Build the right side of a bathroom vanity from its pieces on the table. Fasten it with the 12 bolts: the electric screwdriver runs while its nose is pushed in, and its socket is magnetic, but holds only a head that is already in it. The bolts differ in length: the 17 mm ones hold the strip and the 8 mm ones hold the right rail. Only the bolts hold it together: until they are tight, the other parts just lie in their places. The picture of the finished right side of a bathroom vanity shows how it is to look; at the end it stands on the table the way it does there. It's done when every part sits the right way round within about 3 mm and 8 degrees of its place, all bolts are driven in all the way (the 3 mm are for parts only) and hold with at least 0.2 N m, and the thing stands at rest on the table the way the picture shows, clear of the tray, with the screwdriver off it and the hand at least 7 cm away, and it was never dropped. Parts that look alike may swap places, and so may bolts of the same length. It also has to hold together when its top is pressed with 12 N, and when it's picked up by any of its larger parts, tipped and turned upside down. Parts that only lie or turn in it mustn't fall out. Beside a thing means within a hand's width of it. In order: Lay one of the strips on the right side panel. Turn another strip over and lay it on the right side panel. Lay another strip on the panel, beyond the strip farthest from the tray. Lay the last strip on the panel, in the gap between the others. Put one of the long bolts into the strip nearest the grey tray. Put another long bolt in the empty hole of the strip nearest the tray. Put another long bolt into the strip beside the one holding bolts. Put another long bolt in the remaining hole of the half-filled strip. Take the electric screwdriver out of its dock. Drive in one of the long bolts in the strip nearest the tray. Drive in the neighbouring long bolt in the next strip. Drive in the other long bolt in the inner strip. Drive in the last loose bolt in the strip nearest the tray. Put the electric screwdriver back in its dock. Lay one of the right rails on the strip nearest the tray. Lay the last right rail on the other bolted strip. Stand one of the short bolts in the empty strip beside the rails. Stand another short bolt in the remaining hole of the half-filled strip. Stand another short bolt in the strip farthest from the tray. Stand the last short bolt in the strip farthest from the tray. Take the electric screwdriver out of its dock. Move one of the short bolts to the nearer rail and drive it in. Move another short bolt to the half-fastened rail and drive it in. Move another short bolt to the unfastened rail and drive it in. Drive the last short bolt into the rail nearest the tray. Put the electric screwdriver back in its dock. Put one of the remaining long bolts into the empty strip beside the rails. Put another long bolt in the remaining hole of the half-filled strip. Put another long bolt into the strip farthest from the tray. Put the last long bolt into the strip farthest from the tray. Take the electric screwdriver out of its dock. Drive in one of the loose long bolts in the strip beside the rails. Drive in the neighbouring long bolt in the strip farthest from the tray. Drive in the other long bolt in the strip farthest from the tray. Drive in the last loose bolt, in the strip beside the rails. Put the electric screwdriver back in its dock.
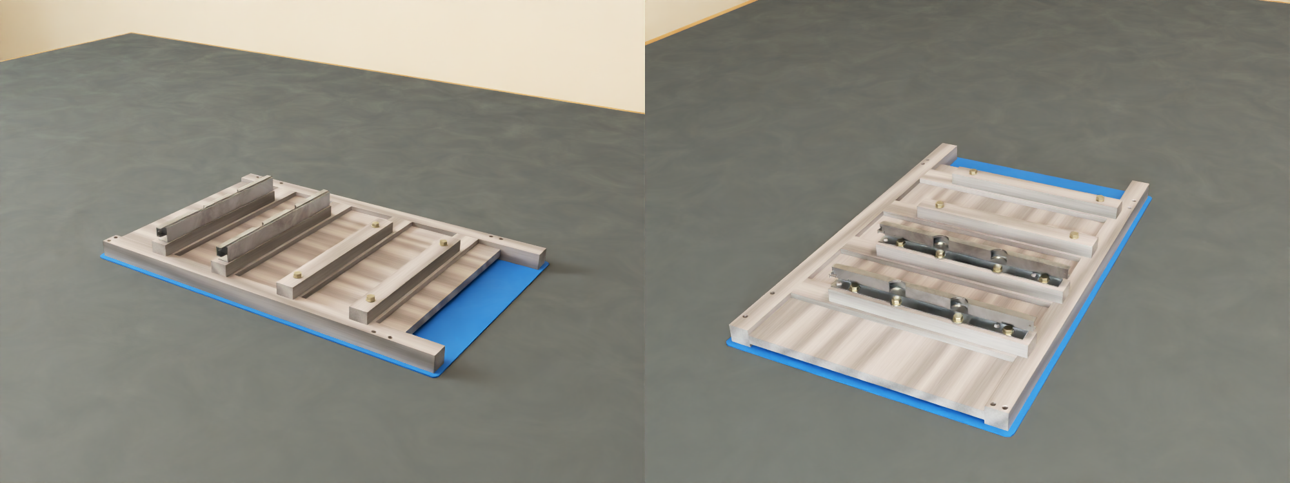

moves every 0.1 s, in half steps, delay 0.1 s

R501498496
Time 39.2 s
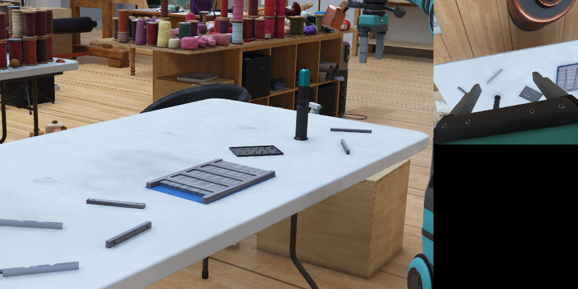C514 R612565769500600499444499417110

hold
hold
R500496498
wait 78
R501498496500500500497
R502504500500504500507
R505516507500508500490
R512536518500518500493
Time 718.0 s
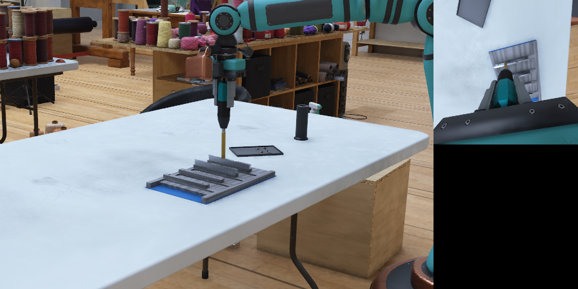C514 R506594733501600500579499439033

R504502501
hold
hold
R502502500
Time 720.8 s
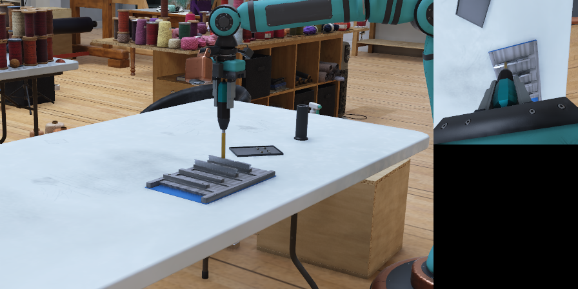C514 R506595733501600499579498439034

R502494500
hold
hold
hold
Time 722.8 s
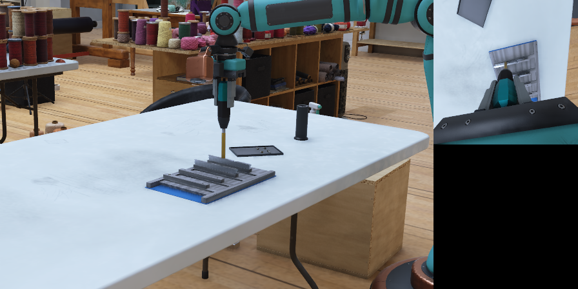C514 R506594733501600499581499441034

R504482501
R504478501
hold
hold
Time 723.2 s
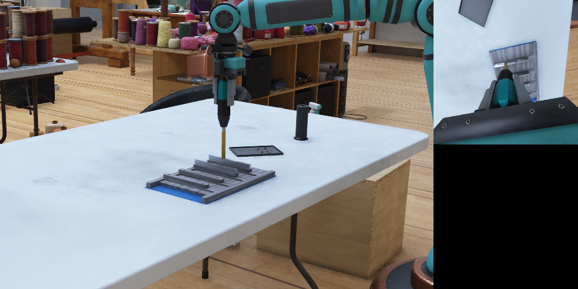C514 R506593733501600499581499442034

hold
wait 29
R502490500
R502478500
R495470493
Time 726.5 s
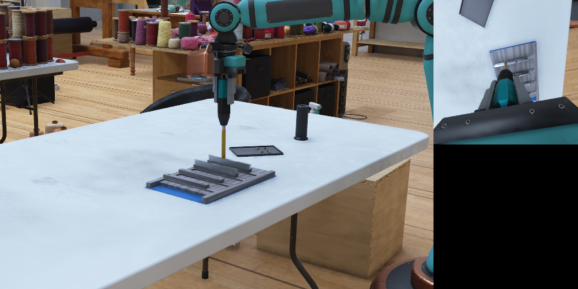C514 R506592733502600500581498442034

R481468479
R463472462
R447482448500502500500
R436490438
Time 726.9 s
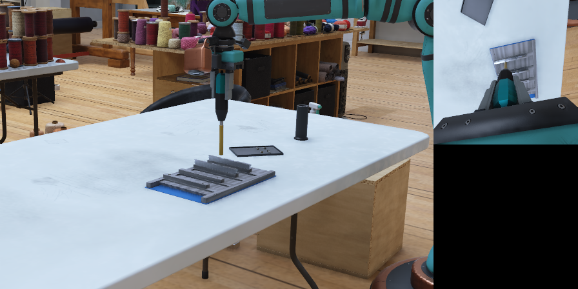C514 R503588731501600500581499442034

R431494433
R427494431500502502500
R427494431
R427494431500502502500
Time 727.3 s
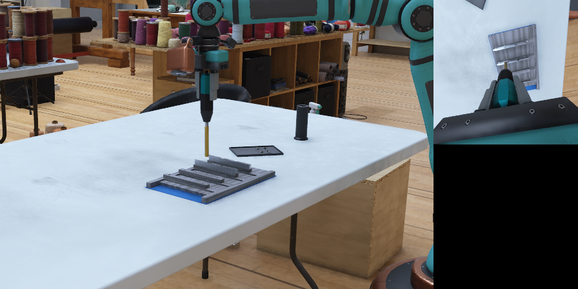C514 R493587721502600500581498441034

R427494431
R429496431500502500500
R429496431
R436500438500502500500
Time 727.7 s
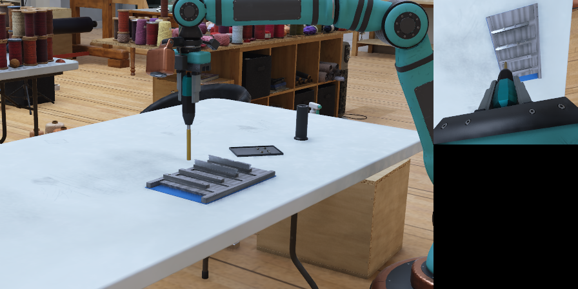C514 R481587710501600500580499440034

R449508450
R465516465
R483518479
R493516491
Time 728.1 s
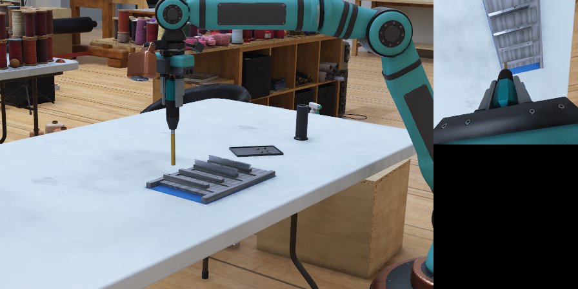C514 R472589701502600500580499440034

hold
hold
hold
hold
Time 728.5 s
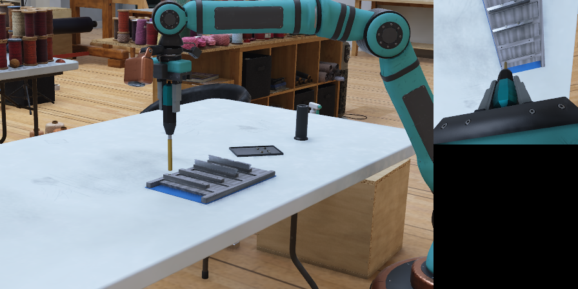C514 R471591700501600500580499440034

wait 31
R502500500
R500504500
R500506500
R500506500
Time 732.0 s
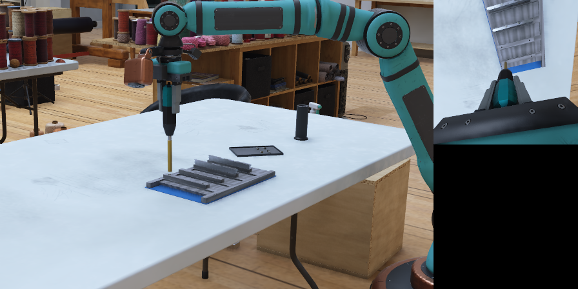C514 R470592700501600500580499440034

R502504500
R502504500
R502502500
R502502500
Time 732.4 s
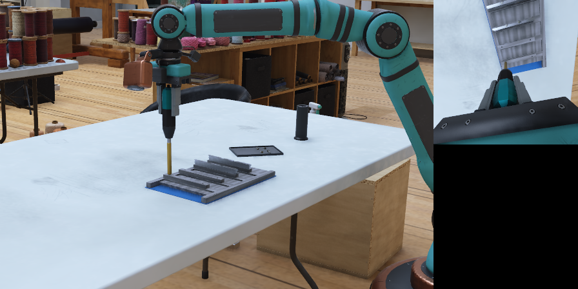C514 R470594700501600500580499440034

hold
R502504500
hold
R502504500
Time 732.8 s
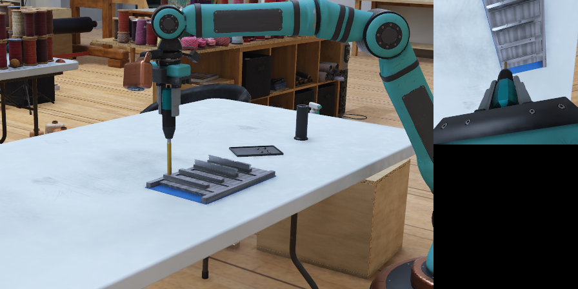C514 R470594700501600500580499440034

R502504502
hold
R504504503
R502504500
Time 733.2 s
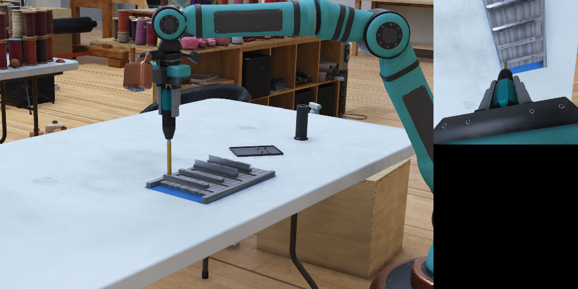C514 R470594700501600500580499440033

R502504500
hold
R502500500
R502498502
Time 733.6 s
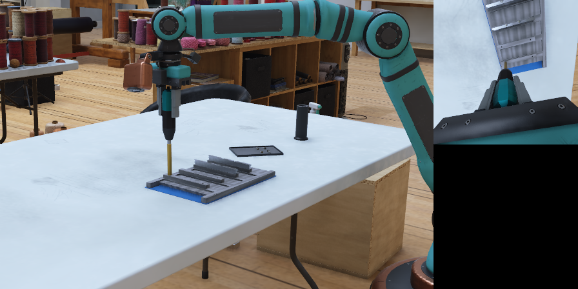C514 R470595700502600500580499440033

R502496502
R502494500
hold
hold
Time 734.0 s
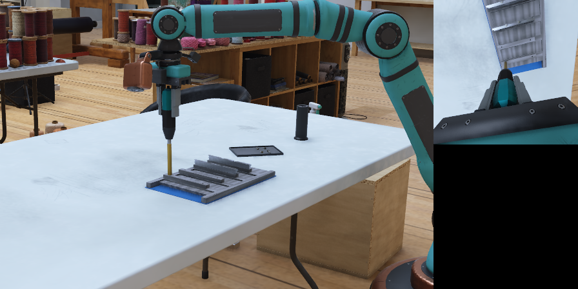C514 R470594700502600500580498440033

hold
hold
hold
hold
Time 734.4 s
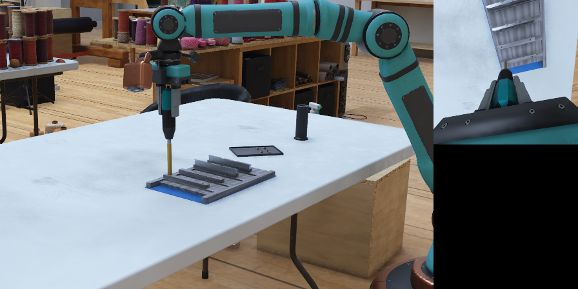C514 R470594700502600500580498440033

hold
hold
hold
hold
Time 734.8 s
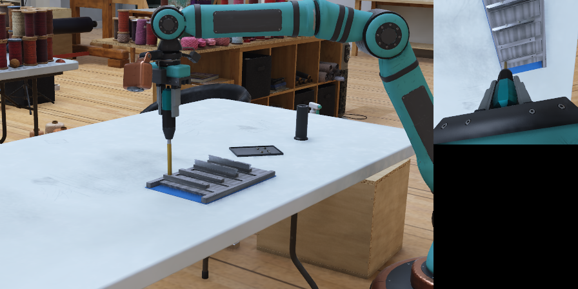C514 R470594700502600500580498440033

hold
R502494502
R502488502
R504474501
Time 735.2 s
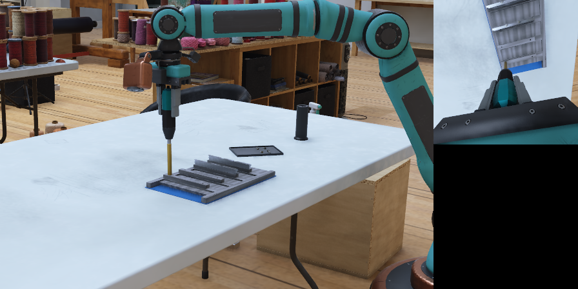C514 R470594700502600500580499440033

R504458501
R519452507
R538458520
R558470533
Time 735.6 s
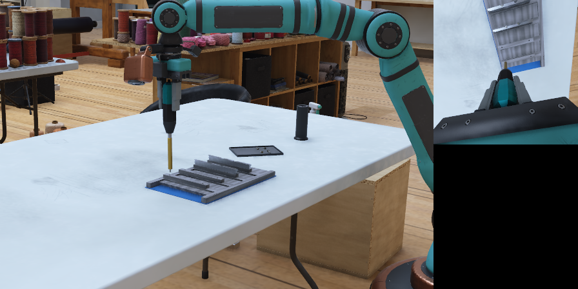C514 R471590700502600500580499440033

R576480544
R586488549
R590492550
R591492552
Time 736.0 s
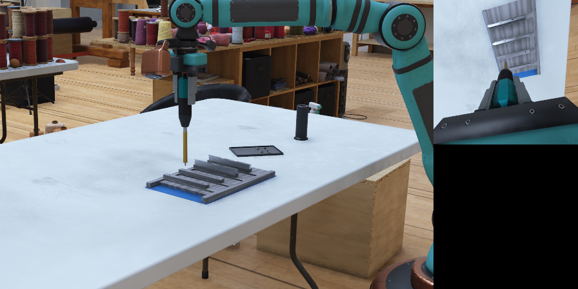C514 R482587707501600500580499440033

R591494552
R591494554
R593494552
R593496552
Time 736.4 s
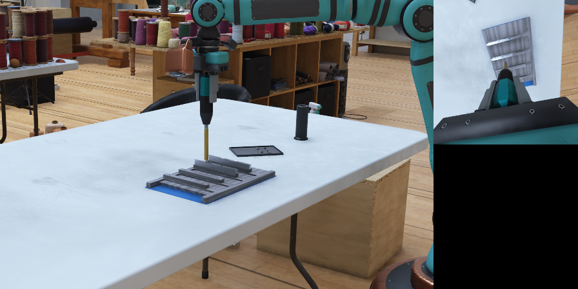C514 R496587715501600500580499440033

R593496552
R588496549
R578498546
R560506533
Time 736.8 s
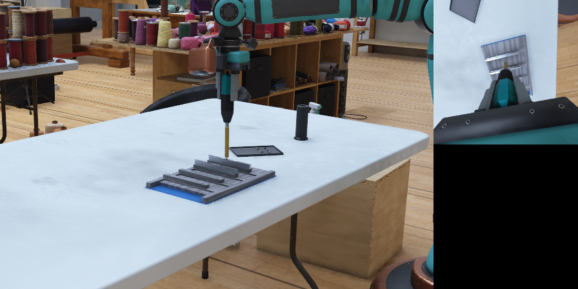C514 R509588723501600500580499440033

R536512519
R519514509
hold
hold
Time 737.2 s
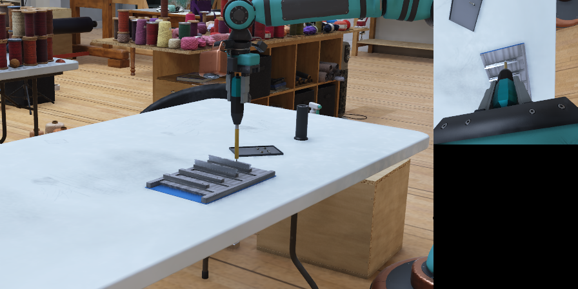C514 R515590726501600500580499440033

hold
hold
hold
hold
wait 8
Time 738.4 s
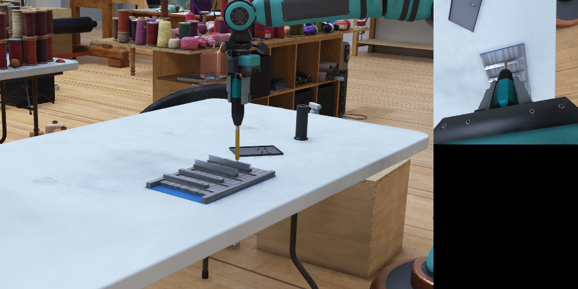C514 R515590726501600500580499440033

hold
hold
hold
hold
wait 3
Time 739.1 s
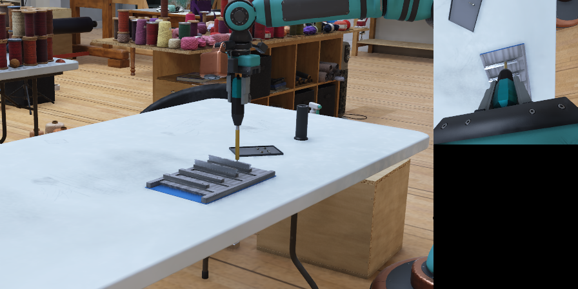C514 R515590726501600500580499440033

hold
hold
hold
hold
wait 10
